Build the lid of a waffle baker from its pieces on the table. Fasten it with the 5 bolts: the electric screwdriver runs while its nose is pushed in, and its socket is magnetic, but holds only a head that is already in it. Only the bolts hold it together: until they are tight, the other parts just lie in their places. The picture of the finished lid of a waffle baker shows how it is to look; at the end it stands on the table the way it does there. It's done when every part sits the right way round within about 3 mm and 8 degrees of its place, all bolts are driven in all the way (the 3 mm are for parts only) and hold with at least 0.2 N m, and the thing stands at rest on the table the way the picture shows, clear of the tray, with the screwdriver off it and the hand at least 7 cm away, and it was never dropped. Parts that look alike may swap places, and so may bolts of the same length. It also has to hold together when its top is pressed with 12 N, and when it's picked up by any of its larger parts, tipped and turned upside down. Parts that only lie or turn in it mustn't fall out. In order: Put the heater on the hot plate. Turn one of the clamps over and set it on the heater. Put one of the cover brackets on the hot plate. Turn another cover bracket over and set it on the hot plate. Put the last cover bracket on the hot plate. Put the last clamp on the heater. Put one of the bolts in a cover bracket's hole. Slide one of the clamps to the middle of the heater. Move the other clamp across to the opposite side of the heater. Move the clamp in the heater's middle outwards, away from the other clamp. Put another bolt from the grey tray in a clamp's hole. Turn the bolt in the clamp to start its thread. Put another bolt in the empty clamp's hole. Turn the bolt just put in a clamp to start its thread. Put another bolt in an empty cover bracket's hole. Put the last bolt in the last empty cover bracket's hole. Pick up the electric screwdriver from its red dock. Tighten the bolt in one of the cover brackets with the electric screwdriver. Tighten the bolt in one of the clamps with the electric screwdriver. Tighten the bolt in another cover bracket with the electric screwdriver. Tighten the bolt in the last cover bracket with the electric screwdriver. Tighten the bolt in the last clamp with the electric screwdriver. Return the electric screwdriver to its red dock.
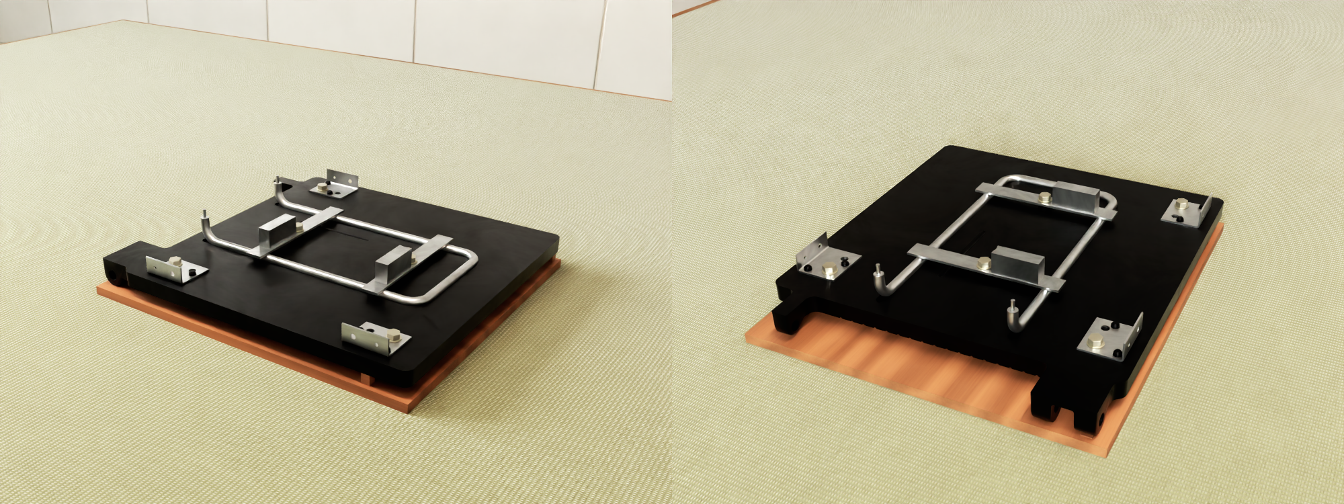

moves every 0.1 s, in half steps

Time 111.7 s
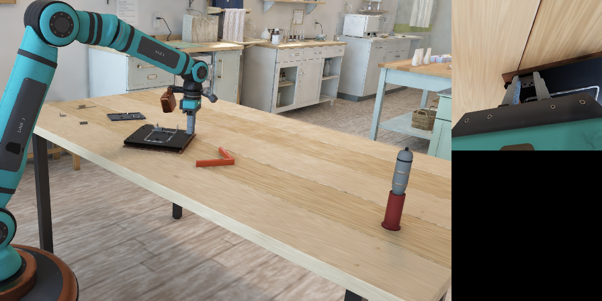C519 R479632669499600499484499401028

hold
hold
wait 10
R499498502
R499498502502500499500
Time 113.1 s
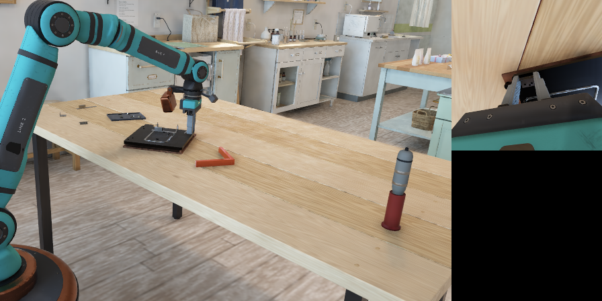C519 R479632669499600499485499401028

R499500502502500499514
R499500502502500499510
hold
R498498499
hold
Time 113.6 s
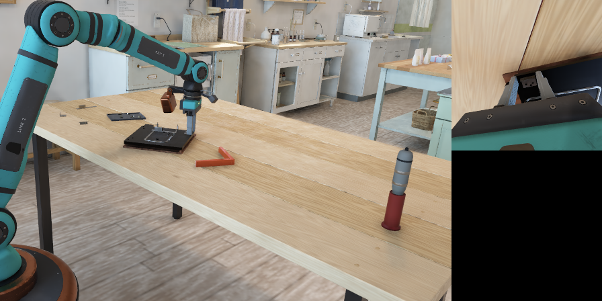C519 R479633669499600500485500401038

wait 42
R498494499
R498486499
R498476499
R496466499
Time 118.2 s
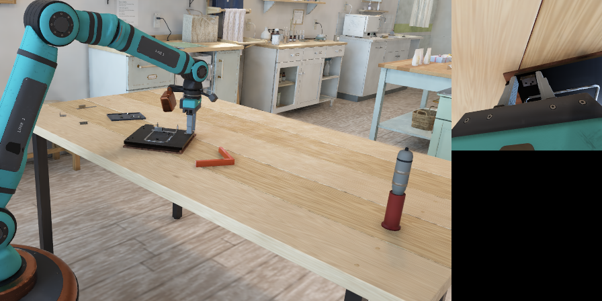C519 R479631670499600500485500401038

R487458503500504500500
R469446508500508500500
R444444515500512500500
R415452522500518500500
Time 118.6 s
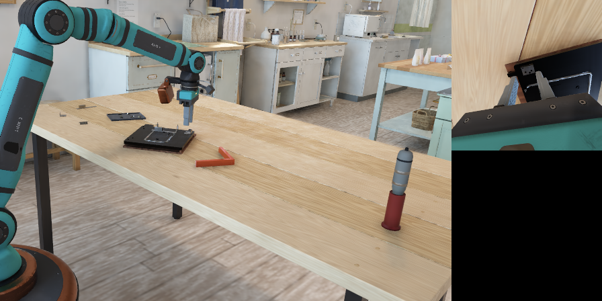C519 R474623671499600500481500402038

R394468530500522500500
R381482533500526500500
R376490534500526500500
R374494533500526500500
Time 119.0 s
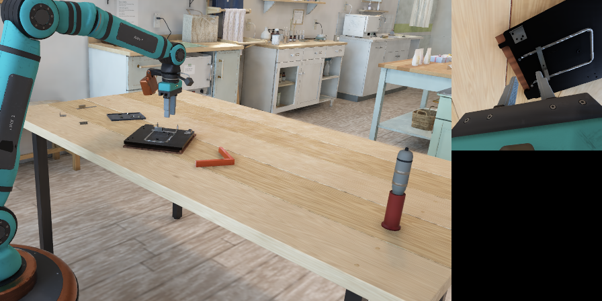C519 R455619677500600500467500406038

R374494533500526500505
R376494535502526501500
R380496535501526502497
R382494535501526502500
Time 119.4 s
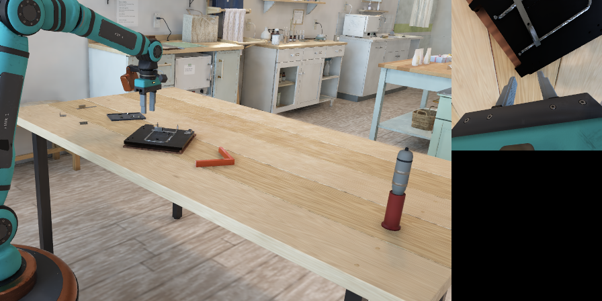C519 R433618683500600500452500412042

R382496533499526502500
R381496533502526501500
R381496533502526501500
R381496533502526501500
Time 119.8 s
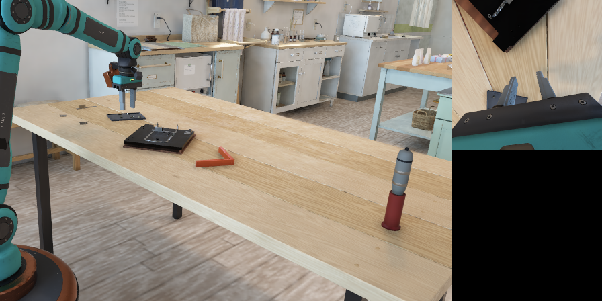C519 R412618689500600500438500421040

R381498533499526502500
R381498533499526502504
R382496533501526502500
R382494535502524501500
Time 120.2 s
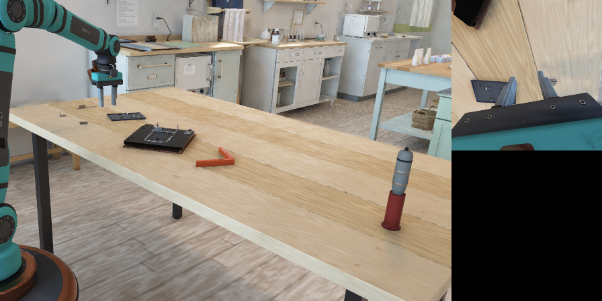C519 R391618696500600500427500432044

R387496532502524501500
R394500530502522501500
R412508525501520502500
R431518518501516502500
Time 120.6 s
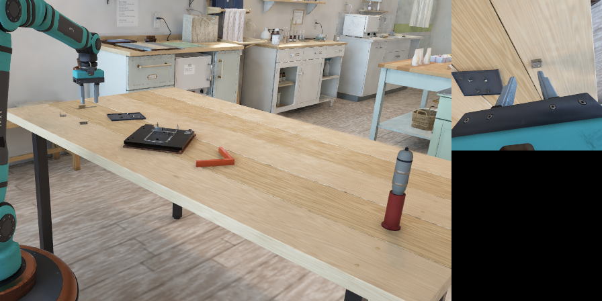C519 R373618701501600501418501443044

R451524511499512502503
R469524506
R484516504500504500495
R494508500
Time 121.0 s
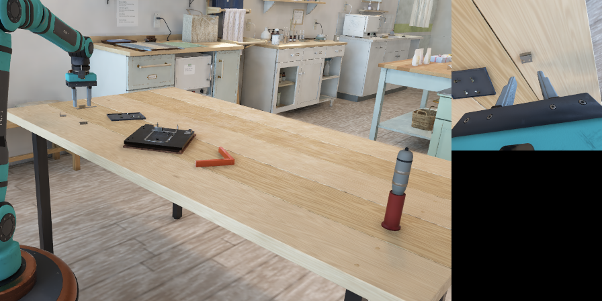C519 R366623704500600500415500448042

hold
hold
hold
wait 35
R501496496505500504500
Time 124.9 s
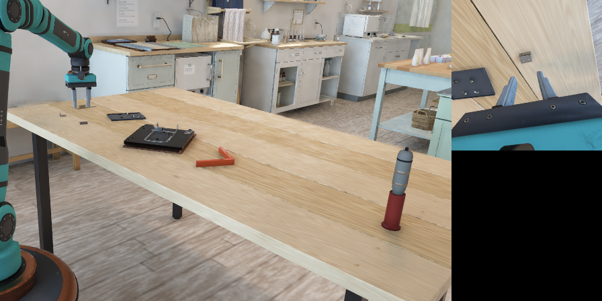C519 R366623704500600500414500448042

R505490491516500509500
R506486485531502517500
R508492477544502527500
R509504476555502534504
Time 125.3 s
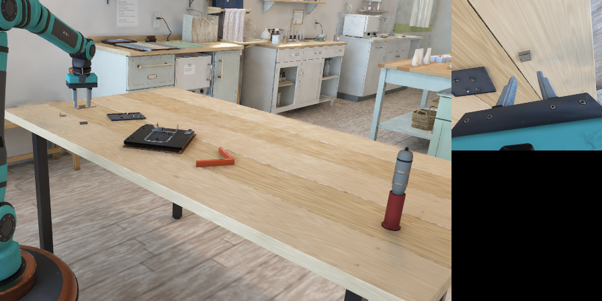C519 R366622702494599511414500449042

R511516476562502538500
R510522478564504537497
R509526482561504534500
R508528486554504530500
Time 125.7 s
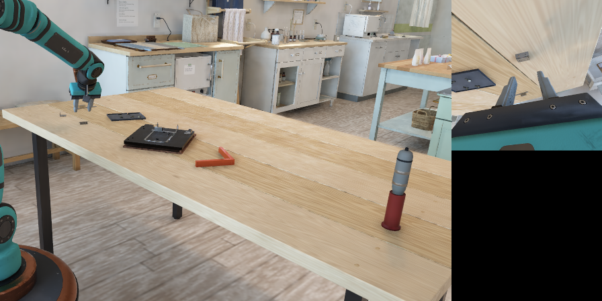C519 R367625699473585545414500449043

R507526491543502523500
R504522495531502517500
R501512496518502509500
hold
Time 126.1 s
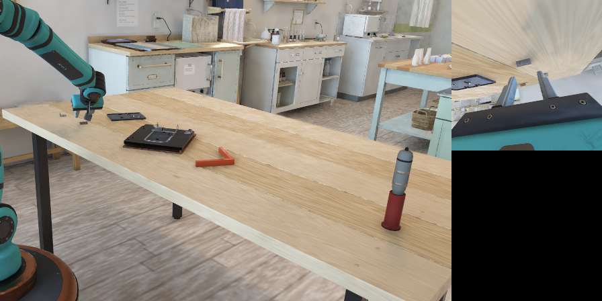C519 R369630697463566566413500451043

hold
hold
hold
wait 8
R501508498
